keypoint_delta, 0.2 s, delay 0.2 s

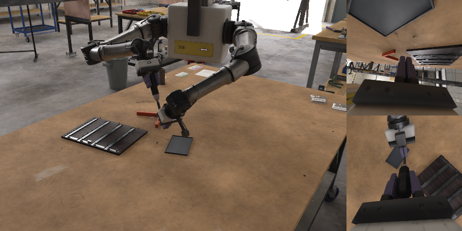R -79 463 1289, 31 77 -56, -87 0 -49, 27. L -23 603 1186, -29 80 53, -87 0 -49, 2. Base. Camera 705, 1 43 90, 100 -2 0

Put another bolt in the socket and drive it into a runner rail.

R500499500476501487523501513 L497492507508507494500507490 B500500500
